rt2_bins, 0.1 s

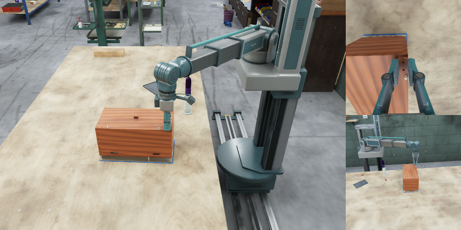R 547 635 191, 0 0 -100, 5 100 0, 16. Base. Camera 527 1648 899, 0 -84 -55, -100 0 0

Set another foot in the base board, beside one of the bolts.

0 128 128 128 128 128 128 255 128 128 128
